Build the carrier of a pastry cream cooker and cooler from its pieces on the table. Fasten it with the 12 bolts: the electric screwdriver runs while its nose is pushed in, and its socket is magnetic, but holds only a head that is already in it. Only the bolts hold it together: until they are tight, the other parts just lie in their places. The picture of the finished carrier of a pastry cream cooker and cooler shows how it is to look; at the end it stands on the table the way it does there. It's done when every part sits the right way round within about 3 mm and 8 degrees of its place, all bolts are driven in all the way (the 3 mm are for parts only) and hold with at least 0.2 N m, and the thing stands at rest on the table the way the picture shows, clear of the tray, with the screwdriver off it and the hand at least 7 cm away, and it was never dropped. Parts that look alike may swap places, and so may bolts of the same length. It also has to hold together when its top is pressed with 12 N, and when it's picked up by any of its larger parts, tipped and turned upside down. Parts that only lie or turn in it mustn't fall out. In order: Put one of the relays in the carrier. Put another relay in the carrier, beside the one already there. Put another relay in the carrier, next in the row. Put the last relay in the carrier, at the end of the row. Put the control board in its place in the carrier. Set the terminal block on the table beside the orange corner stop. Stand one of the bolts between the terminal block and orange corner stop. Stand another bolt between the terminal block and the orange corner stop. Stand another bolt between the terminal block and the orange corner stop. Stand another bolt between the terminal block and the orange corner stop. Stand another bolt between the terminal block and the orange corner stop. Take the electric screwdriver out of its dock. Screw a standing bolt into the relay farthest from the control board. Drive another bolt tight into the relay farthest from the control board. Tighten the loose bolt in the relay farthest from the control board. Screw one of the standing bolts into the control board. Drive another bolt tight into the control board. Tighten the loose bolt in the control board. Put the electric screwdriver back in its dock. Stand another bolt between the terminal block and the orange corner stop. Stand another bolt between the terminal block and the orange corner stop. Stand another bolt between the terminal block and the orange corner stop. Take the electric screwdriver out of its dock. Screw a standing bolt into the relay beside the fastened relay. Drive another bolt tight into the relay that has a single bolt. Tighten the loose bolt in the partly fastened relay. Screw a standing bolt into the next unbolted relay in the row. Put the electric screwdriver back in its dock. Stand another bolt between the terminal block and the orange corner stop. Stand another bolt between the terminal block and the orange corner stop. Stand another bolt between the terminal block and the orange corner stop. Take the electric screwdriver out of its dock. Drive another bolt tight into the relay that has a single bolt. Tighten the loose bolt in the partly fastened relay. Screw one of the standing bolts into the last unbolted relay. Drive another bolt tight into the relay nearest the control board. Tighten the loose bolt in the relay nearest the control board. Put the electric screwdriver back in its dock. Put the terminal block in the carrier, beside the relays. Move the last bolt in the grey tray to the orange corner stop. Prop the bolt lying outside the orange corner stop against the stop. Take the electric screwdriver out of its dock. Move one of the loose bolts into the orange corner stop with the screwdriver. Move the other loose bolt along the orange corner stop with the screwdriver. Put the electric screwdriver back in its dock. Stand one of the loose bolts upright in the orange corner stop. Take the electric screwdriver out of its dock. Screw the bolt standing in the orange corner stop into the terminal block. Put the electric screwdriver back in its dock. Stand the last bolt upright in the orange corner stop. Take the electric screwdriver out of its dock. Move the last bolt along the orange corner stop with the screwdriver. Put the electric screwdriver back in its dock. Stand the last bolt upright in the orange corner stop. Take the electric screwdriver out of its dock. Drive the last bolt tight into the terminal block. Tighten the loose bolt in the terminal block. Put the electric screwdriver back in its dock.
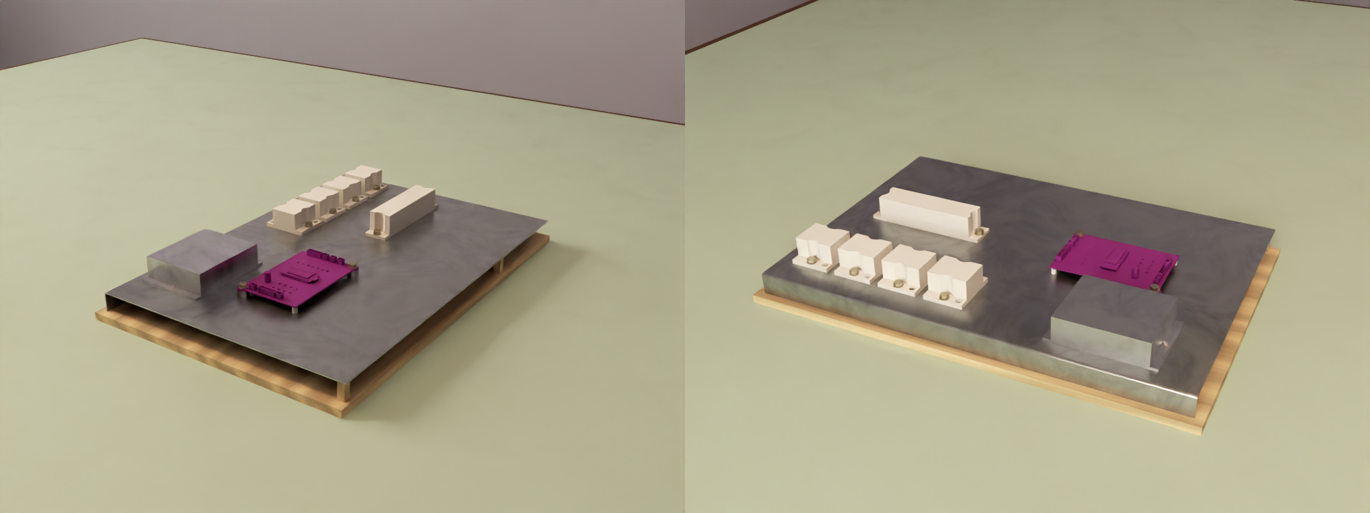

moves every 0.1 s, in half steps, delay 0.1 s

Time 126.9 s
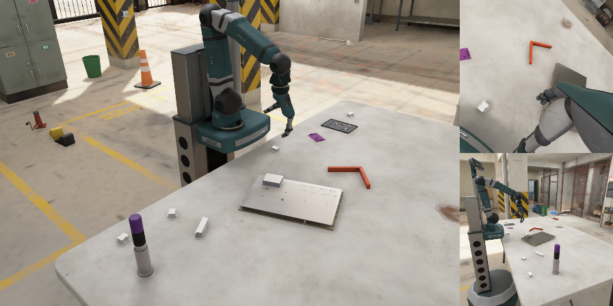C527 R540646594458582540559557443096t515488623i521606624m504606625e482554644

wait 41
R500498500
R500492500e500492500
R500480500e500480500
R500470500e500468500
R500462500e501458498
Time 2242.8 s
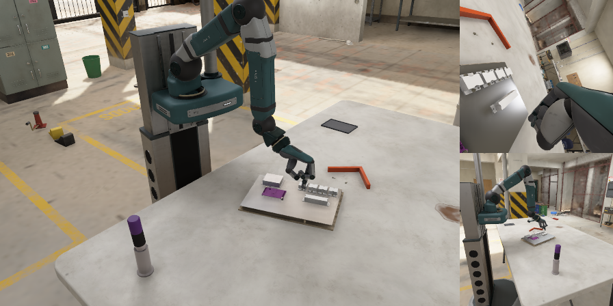C527 R559669522507592462596483477000t521544580i517547624m506543574e518537553

R562516581519498481500
R558520582520498483500
R554520584520498485500
R550520583520498485500
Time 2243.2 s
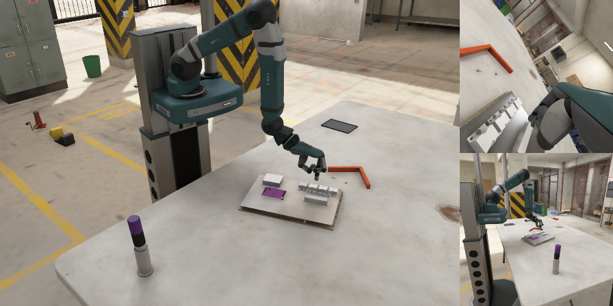C527 R570673537518595473594476476000t521544580i517547624m506543574e524541559

R544518580520498485500
R539514569517498488500
R525510553512498492500
R513506536509498495500
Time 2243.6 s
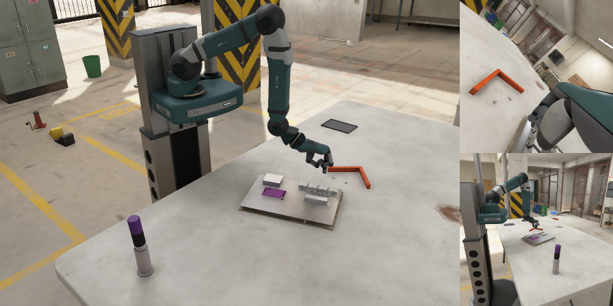C527 R581677555528595488591470473000t521544580i517547624m506543574e532548569

R508502518
hold
hold
hold
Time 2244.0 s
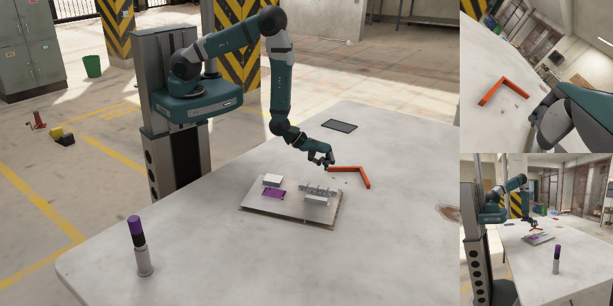C527 R583678559529595491591469472000t521544580i517547624m506543574e533548570

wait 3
R499500503 B506500505
R502500512500498500500 B520500516
R510502524500494500500 B535501528
R514504533500492500500 B544501536
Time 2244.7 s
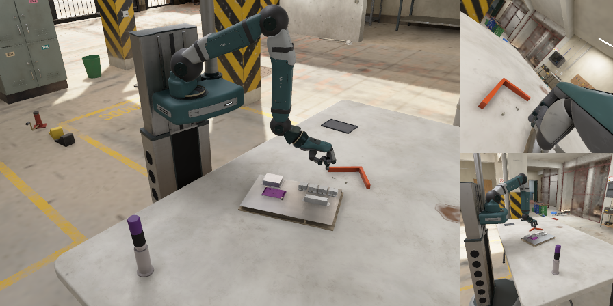C527 R587677560530595492592469476000t521544580i517547624m506543574e539548569

R511502534500492500500 B545502536
R503498520 B537501530
R497498497500502500500 B522501517
R493498473500506500500
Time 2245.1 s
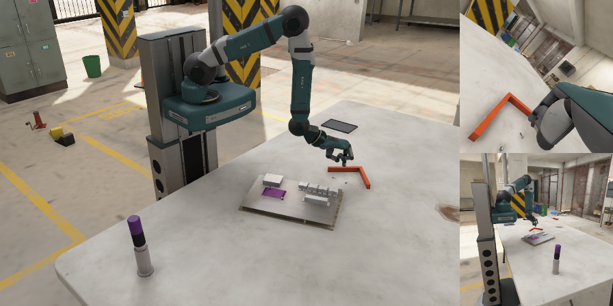C527 R602678565531595497594469489000t521544580i517547624m506543574e550548567

R492496465500508500500
R492498469500508500500
R496502478
hold
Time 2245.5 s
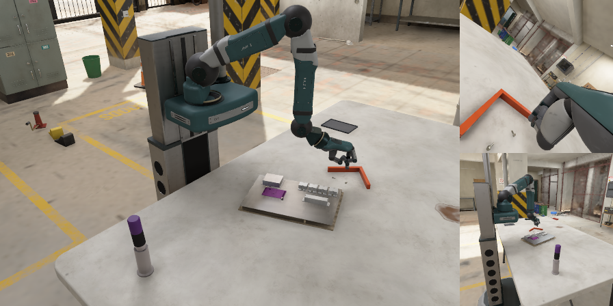C527 R602677559530595495594469485000t521544580i517547624m506543574e551548563

R500498498
hold
hold
hold
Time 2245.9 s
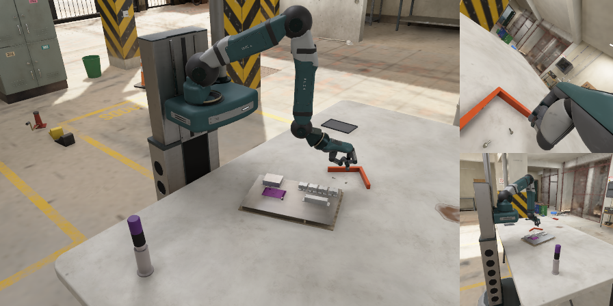C527 R602677558530595495594469484000t521544580i517547624m506543574e551548562

hold
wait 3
E510502
E533509
E564518
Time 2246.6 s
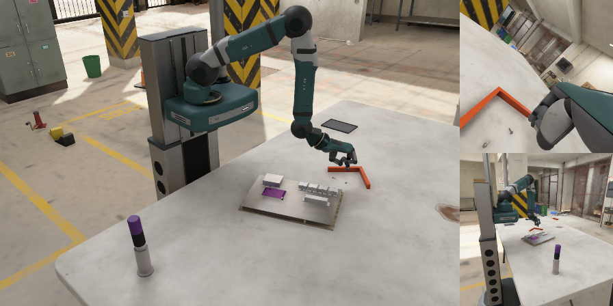C527 R602677558530595495594469484000t521544580i517547624m506543574e551548562

E597527
E624535
E643540
E650542
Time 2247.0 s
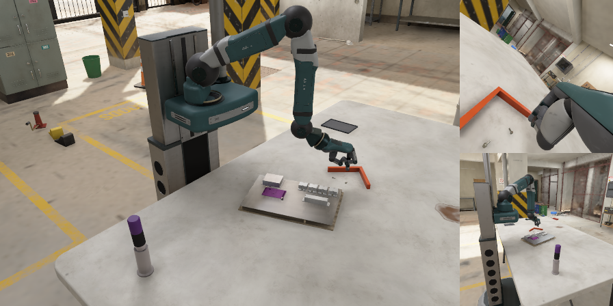C527 R602677558530595495594469484000t521544580i517547624m506543574e551548562

E646541
E630537
E605530
E573521
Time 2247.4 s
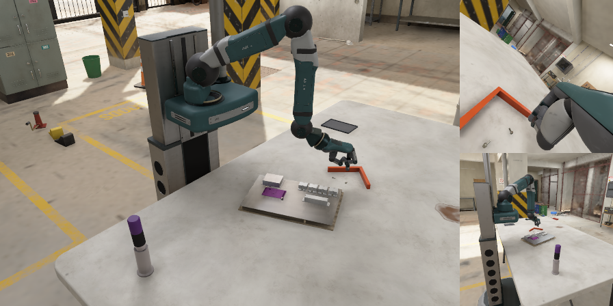C527 R602677558530595495594469484000t521544580i517547624m506543574e551548562

hold
hold
hold
hold
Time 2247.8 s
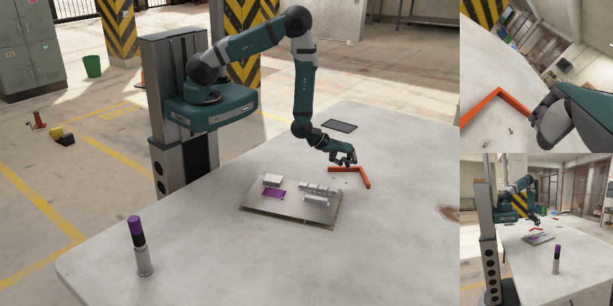C527 R602677558530595495594469484000t521544580i517547624m506543574e551548562

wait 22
R502502499
R506520494
R511538492
R510540493500500500500
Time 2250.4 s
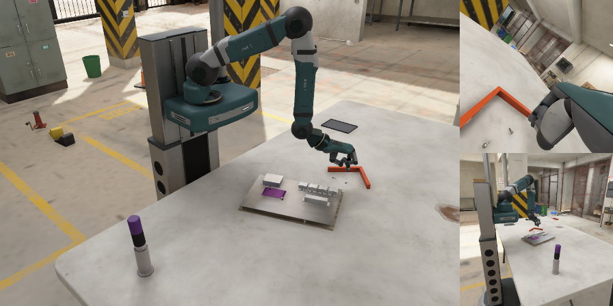C527 R602679557530595495594469484000t521544580i517547624m506543574e551550562

R504532495
R501518497
hold
R500500500
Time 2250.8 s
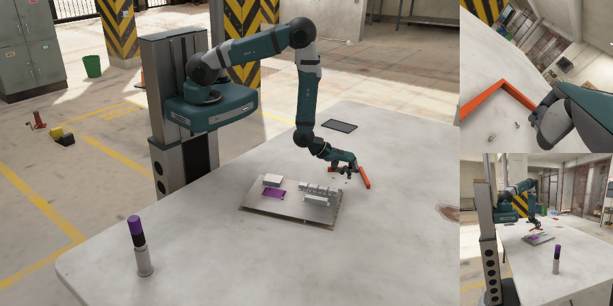C527 R604686556530595495594469484000t521544580i517547624m506543574e554557561

hold
R500500500500500500500
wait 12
R500508500
R498520501
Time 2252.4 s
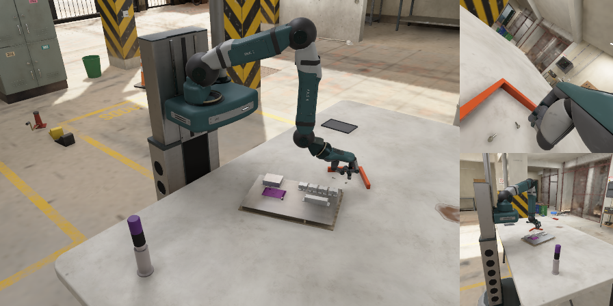C527 R604687556530595495594469484000t521544580i517547624m506543574e554557561

R498524501
R498522501
R498516501
R499510503
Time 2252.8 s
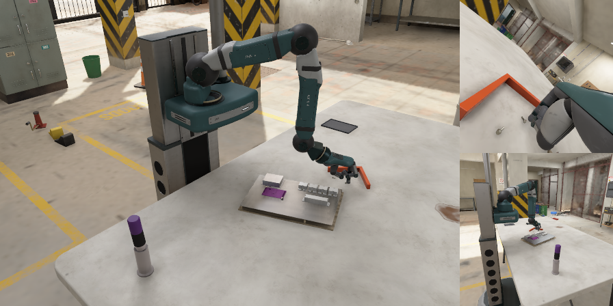C527 R604691556530595495594469484000t521544580i517547624m506543574e556561561

R496506505
R493502504500500500500
R495500503
R495500503
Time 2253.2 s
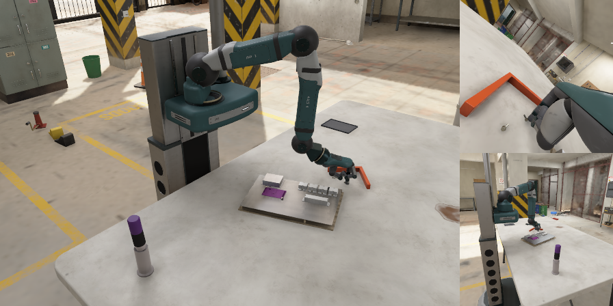C527 R603692557530595495594469484000t521544580i517547624m506543574e556563561

R495500503
R496500505500500500500
R496498505
R496500505500498500500
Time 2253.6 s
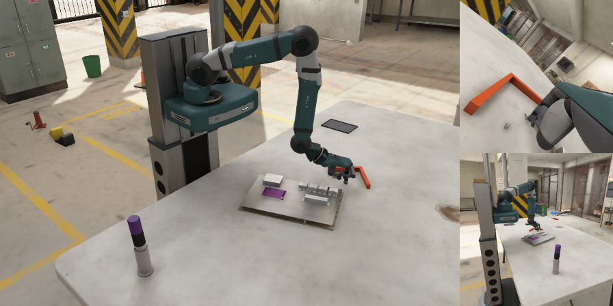C527 R602692558530595495594469484000t521544580i517547624m506543574e556563561

R496500505
R496500505
R496500505
R497500506
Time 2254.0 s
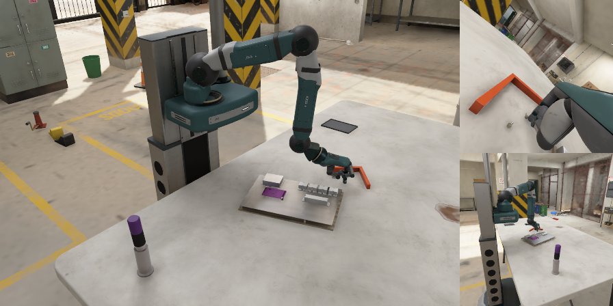C527 R601692559530595495594469485000t521544580i517547624m506543574e556563562

R497500506500498500500
R497500506
R497500506
R498498505500498500500
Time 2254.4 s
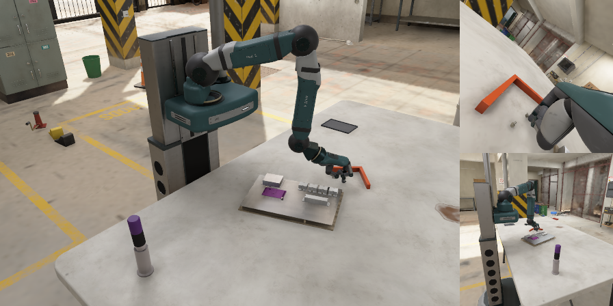C527 R600692560530595496594469486000t521544580i517547624m506543574e556563563

R499498507
hold
R501500506500498500500
R501500506
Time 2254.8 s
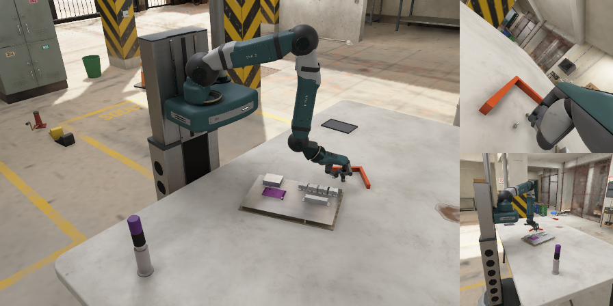C527 R600692562530595496594469487000t521544580i517547624m506543574e557562564

R503500505
R503500505500498500500
R504500507
R503500505
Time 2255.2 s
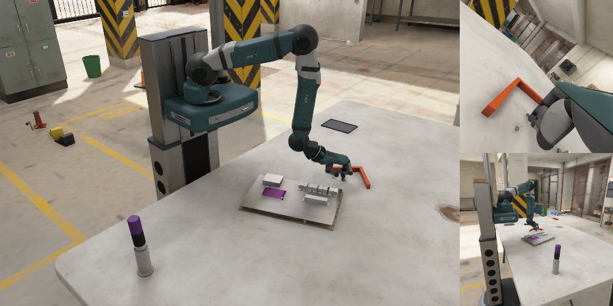C527 R601692563530595496595469488000t521544580i517547624m506543574e557562565

R503500505
R503500505500498500500
R503500505
R503500505
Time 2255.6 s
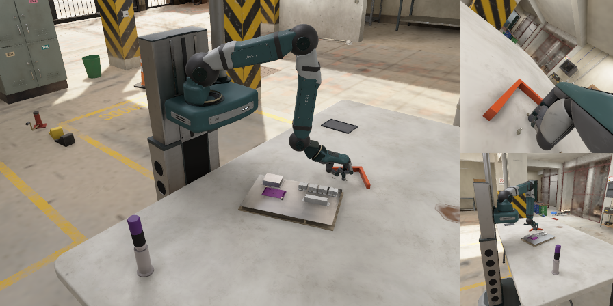C527 R601692564530595496595469489000t521544580i517547624m506543574e557563565

R505500504
R505500504
R505500502500500500500
R505500502
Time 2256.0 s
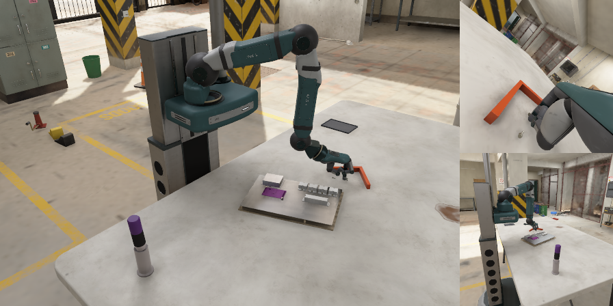C527 R602692565530595497595469490000t521544580i517547624m506543574e557563566

R505500502
R505498502
R505498502500498500500
R507498501
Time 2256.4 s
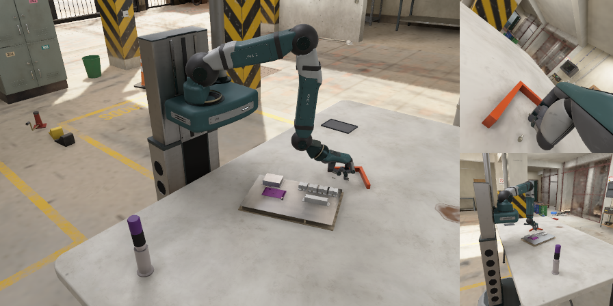C527 R604692565530595497595469490000t521544580i517547624m506543574e557563566

R504494500
R500486500500500500500
R500478500
R503470501
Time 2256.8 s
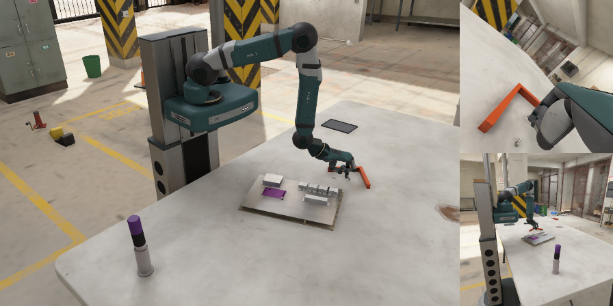C527 R604689565530595497595469490000t521544580i517547624m506543574e556560566

R503476501
R502490499
hold
hold
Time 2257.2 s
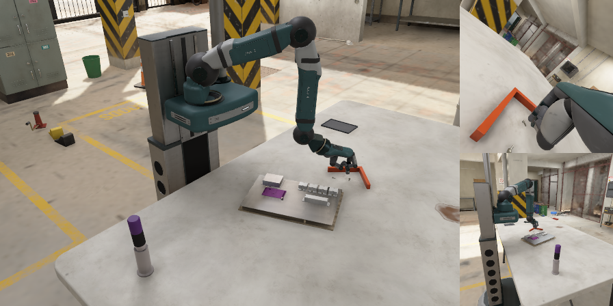C527 R605686565530595497595470490000t521544580i517547624m506543574e555557566

hold
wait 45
R496498500
R478496501
R460494501
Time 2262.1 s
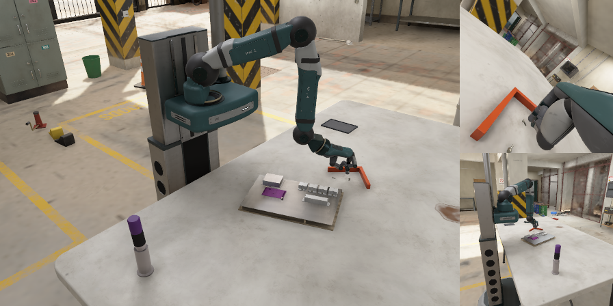C527 R604686565530595497595470490000t521544580i517547624m506543574e555557566

R446492502
R444492501500502500500
R455502501
R474510503
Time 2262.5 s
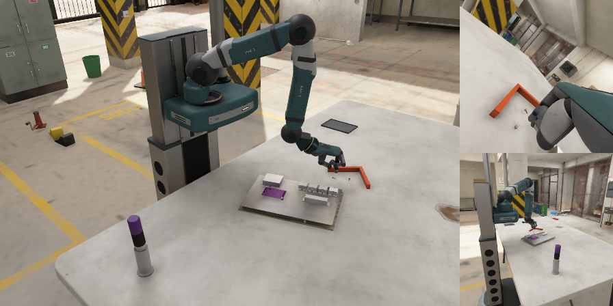C527 R593685566530595497595469490000t521544580i517547624m506543574e554555566

R489508501500500500500
hold
hold
hold
R500500500
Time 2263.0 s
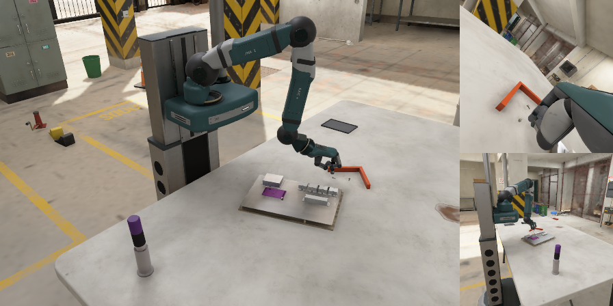C527 R591686566530595497595469489000t521544580i517547624m506543574e555557566

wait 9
R500502500
R500510500
R500522500
R500524500
R500520500
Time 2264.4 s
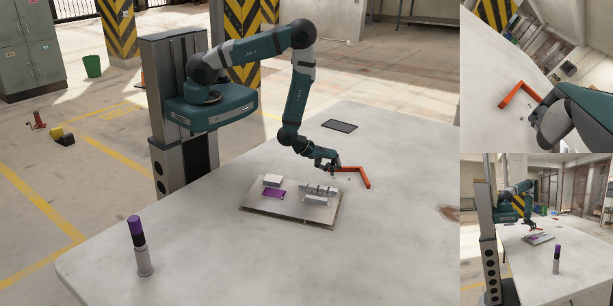C527 R591689566530595497595469490000t521544580i517547624m506543574e556561566

R500514500
R501510502
R500506504
R500502504500498500500
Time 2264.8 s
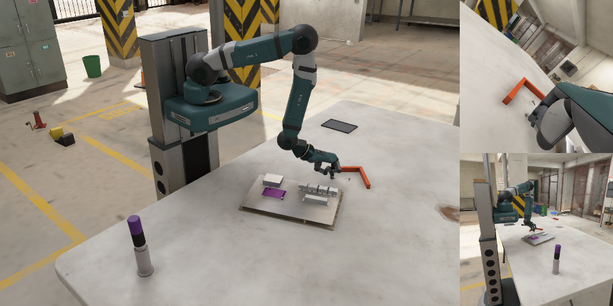C527 R591692566530595497595469490000t521544580i517547624m506543574e557563566

R501500506
R501498506500498500500
R501500506
R501500506500498500500
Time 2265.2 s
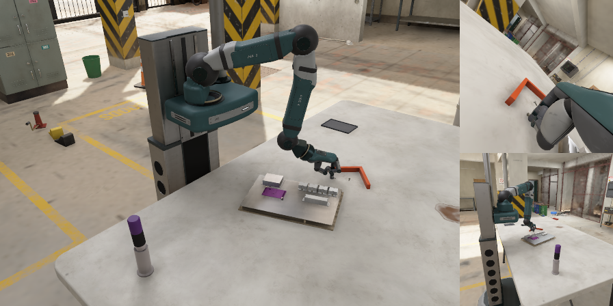C527 R591692567530595497595469491000t521544580i517547624m506543574e557563567

R501500506
R501500506
R503500505500498500500
R503498505
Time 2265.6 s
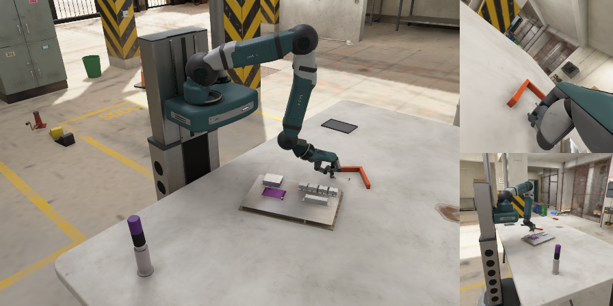C527 R591692569530595497595469492000t521544580i517547624m506543574e557563568

R503498505
R503500505500498500500
R506500506
R505498504
